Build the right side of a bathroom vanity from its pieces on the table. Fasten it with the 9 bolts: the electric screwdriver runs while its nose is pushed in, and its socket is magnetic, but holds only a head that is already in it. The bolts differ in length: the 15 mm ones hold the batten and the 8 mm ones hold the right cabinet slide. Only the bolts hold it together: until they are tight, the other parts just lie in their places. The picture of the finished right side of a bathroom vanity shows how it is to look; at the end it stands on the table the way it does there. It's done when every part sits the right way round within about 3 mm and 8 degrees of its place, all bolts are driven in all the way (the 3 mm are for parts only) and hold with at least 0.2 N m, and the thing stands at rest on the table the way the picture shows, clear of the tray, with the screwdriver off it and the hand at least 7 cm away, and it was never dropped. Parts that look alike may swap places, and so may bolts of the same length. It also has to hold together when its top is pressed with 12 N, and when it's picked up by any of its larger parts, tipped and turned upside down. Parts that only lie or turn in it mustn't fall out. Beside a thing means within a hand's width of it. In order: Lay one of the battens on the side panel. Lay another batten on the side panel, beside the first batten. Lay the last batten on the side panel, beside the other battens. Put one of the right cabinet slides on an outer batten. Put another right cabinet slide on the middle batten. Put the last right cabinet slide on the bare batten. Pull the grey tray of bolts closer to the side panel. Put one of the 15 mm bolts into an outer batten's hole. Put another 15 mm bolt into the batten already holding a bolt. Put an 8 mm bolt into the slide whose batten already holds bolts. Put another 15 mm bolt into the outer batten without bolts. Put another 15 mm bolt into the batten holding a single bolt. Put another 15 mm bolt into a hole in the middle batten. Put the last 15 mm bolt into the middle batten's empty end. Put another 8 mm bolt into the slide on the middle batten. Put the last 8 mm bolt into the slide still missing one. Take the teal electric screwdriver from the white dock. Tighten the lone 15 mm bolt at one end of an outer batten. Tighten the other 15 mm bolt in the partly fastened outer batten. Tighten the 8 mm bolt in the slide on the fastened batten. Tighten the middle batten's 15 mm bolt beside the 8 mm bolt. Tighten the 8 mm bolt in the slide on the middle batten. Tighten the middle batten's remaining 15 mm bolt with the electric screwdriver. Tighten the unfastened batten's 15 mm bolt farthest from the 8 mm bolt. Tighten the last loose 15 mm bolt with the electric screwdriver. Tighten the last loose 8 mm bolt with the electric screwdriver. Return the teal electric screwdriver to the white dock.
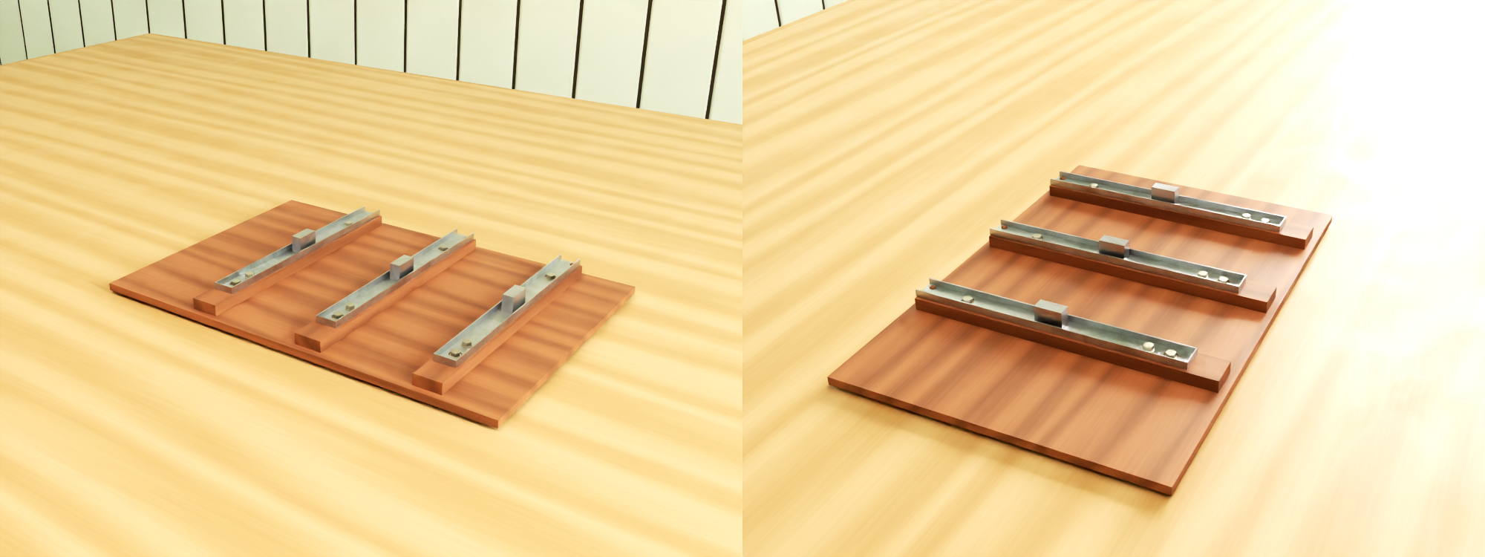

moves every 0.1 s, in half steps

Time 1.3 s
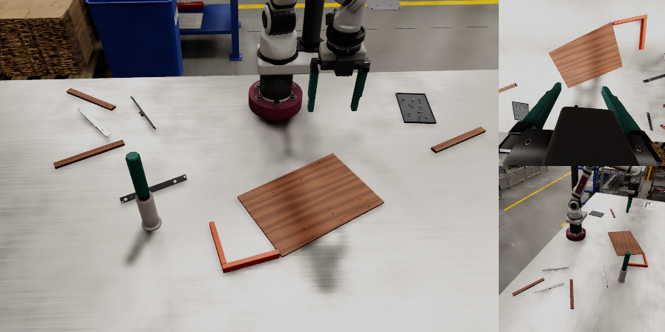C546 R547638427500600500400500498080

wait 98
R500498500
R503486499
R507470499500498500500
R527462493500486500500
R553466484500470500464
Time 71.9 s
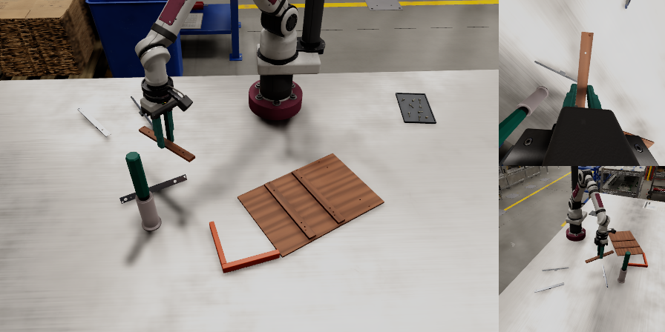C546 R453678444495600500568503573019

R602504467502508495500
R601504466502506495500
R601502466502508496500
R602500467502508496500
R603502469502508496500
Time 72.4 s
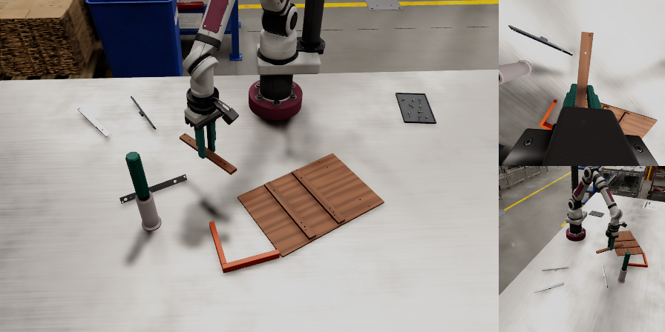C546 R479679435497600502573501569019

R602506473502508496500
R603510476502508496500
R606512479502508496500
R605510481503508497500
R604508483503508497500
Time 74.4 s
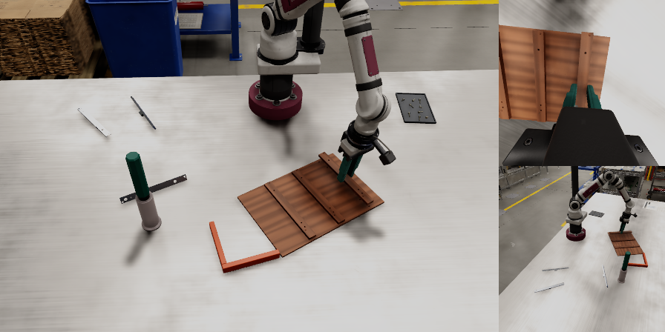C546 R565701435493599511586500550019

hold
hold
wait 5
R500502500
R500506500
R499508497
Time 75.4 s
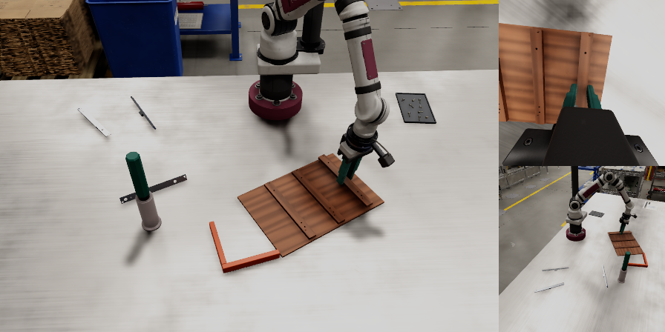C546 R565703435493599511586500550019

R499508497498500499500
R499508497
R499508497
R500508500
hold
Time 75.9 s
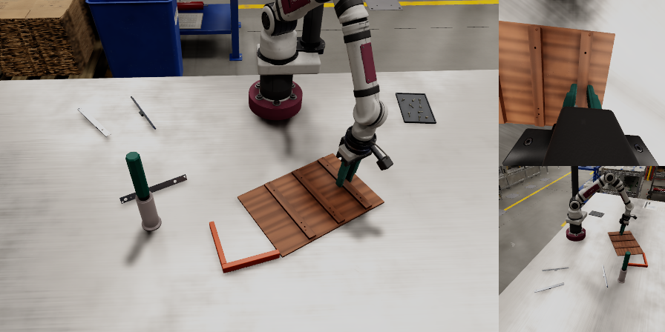C546 R564704434494599510586500550019

hold
R500504500
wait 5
R500502500
R500502500500500500515
R500502500500500500513
hold
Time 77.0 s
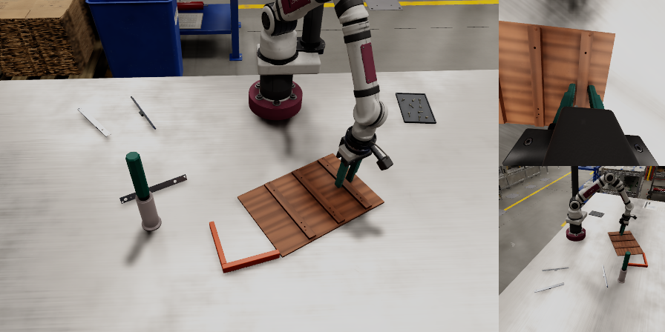C546 R564705434494599510586500550032

R500500500
hold
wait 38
R498486499
R496466498500498500500
R481450489500492500500
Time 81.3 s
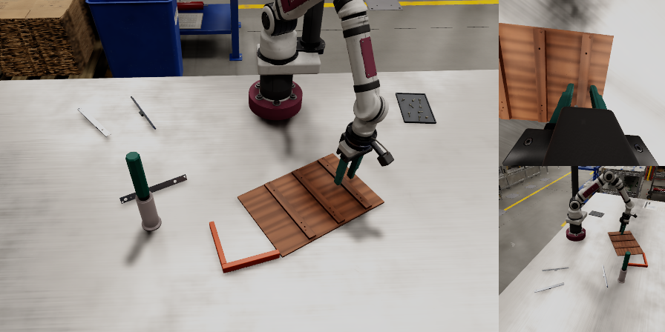C546 R564700434494599510586500551032

R461446474499482497518
R438458462498474495500
R421478456497468497500
R411492454496464498500
R408498455496464498500
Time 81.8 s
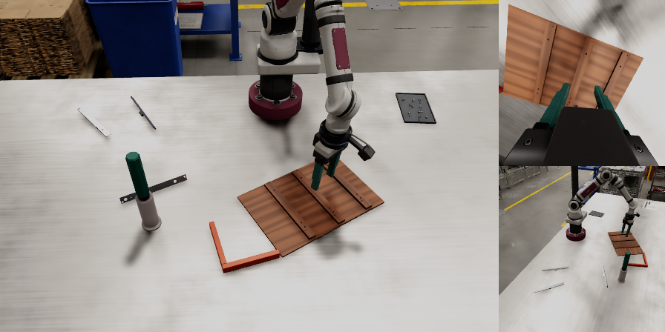C546 R545693424496600506570498572050

R407498458496464498500
R404498464496464500500
R400496469495466502500
R399496470495466502500
R399498477495466502500
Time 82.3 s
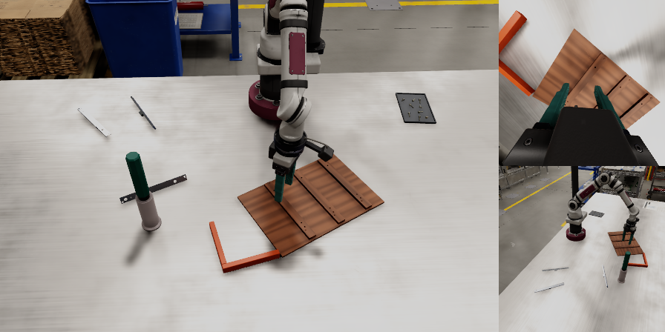C546 R521692415496600502545500589050

R401500482496466505500
R398500488496466505500
R398502492496466505500
R397500496497466507500
R397498500497468507500
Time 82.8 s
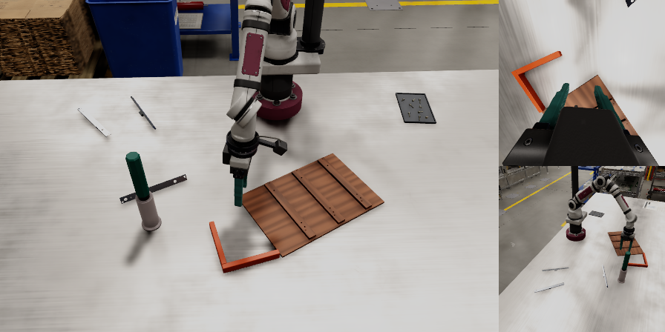C546 R495691413494600497516504599050

R396496508499468508500
R396496513499468508500
R397496520499468508500
R401496526500468509500
R405496532502468510500
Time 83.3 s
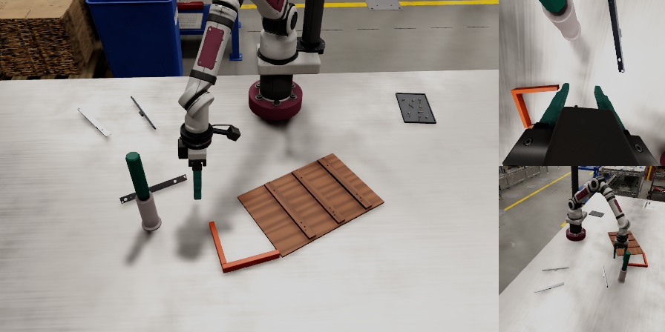C546 R469690418490599494487505599050

R406496535502470510500
R408496535502470510500
R409498536502470510500
R416506537502472510500
R422518537505476509500
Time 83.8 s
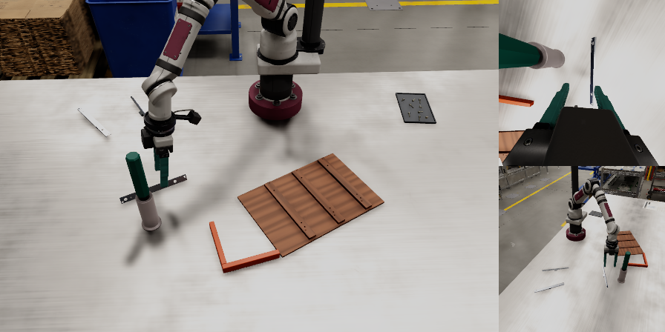C546 R449690427486599492464503593050

R446526528504482506500
R471528516502490505500
R490522507
hold
hold
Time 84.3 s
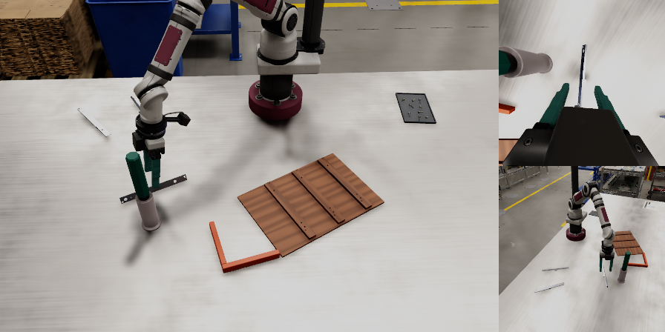C546 R441695431484598492456500590050

hold
hold
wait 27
R508508497
R519518496
R528530495500498500500
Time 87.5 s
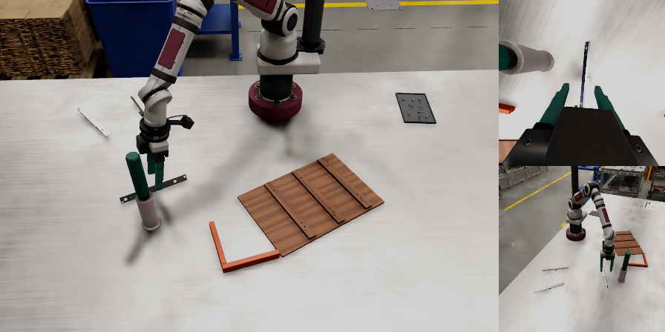C546 R443697430484598492456500590050

R533540495
R526536492
R514526493
R507514490
R506506487
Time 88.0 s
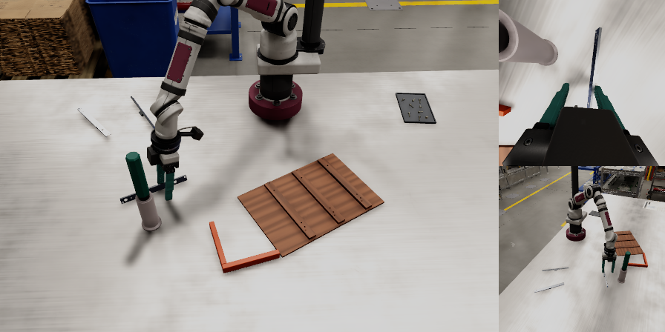C546 R448704428484598492455500589050

R507502485
R507500485
R507498484
R509498484
R507498490
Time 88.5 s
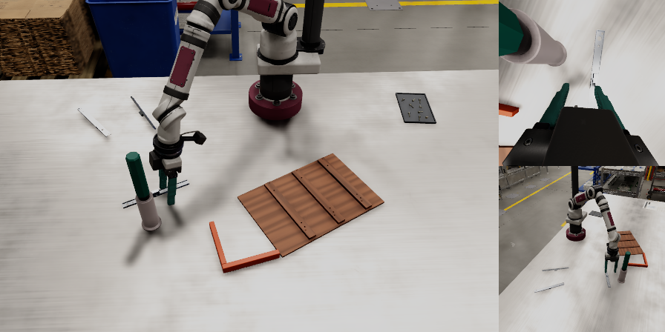C546 R450704424484598492455500589050

R502500495
hold
hold
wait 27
R498498504
R493494515
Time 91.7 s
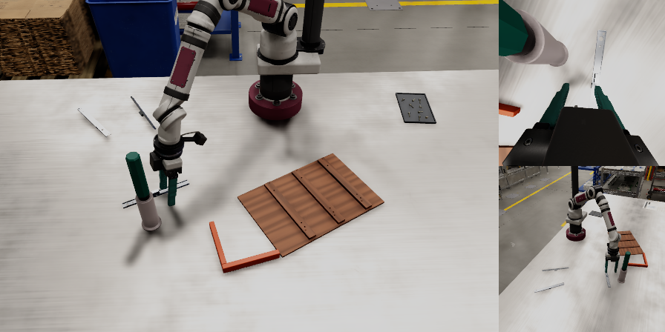C546 R451704424484598492455500589050

R484490521
R469490517
R459498508
R468510503
R484514502
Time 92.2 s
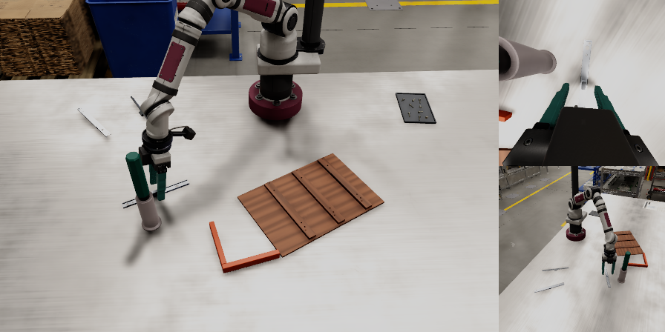C546 R443704427484598492455500589050

R496510500
hold
hold
R500500500500500500460
R500500500500500500460
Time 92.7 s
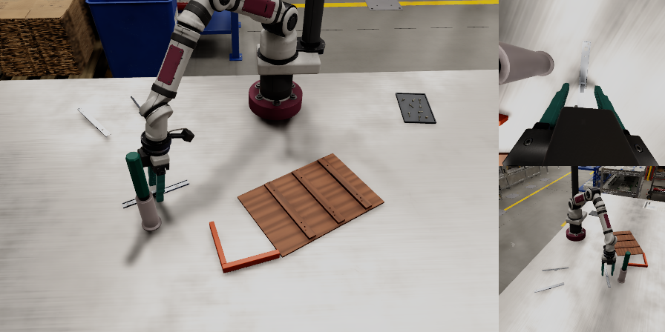C546 R443705427484598492455500589050

R500500500500500500460
R500500500500500500468
hold
hold
hold
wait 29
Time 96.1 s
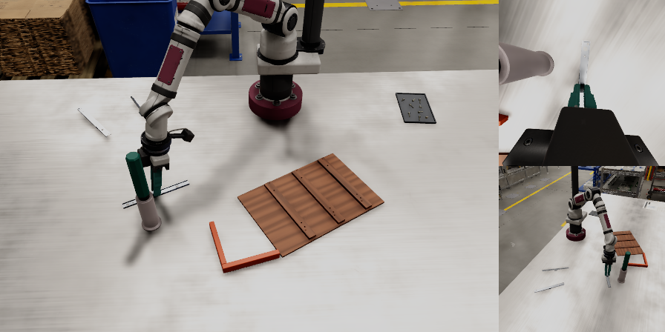C546 R443705427484598492455500589007

R500490500
R503470499
R513448501500496500500
R531432505501488498500
R558436508501478498500
